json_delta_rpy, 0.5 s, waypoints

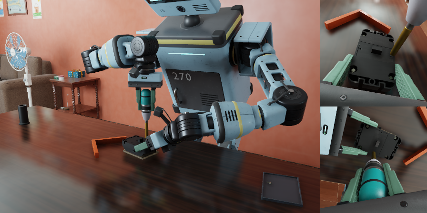R 451 4 162, -3 -1 -100, 44 -90 0, 35. L 485 30 37, -13 -86 -50, -99 15 0, 74. Base. Camera 1237 604 414, -80 -55 -25, -57 82 -1

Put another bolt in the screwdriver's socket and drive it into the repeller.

{"right": {"position": {"x": 0.2, "y": -0.2, "z": -6.0}, "rotation": {"roll": 0.6, "pitch": -0.4, "yaw": -0.1}, "grip": 0.00}, "left": {"position": {"x": -0.1, "y": -0.3, "z": 0.0}, "rotation": {"roll": 0.1, "pitch": -0.1, "yaw": 0.1}, "grip": 0.58}, "base": {"forward": 0.0, "left": 0.4, "turn_left": 0.0}}
